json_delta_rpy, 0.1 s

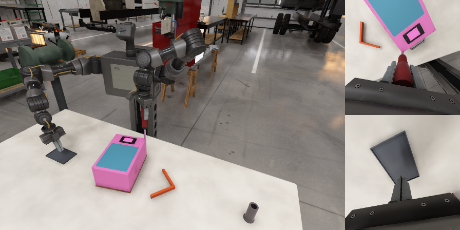R 555 -236 64, 2 23 -97, -94 34 6, 2. L 403 225 291, 1 -1 -100, -71 -71 0, 35. Base. Camera 1212 567 838, -83 -19 -53, -25 97 4

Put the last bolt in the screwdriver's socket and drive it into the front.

{"right": {"position": {"x": -3.0, "y": 10.9, "z": 3.1}, "rotation": {"roll": 3.3, "pitch": -4.1, "yaw": 10.6}, "grip": 0.00}, "left": {"grip": 0.20}}
